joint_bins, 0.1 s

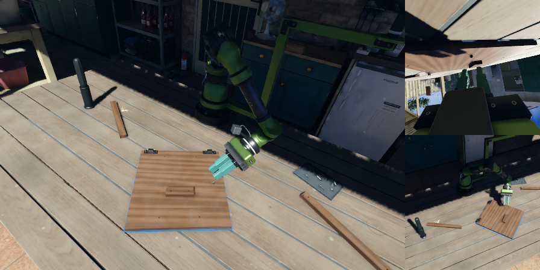R joints -22 47 44 117 -124 102 -59, 347 225 60, 71 -41 -57, 51 86 1, 20. Camera 792 431 593, -67 -40 -62, -57 82 8

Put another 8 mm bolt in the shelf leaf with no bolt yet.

122 131 123 127 124 133 130 54
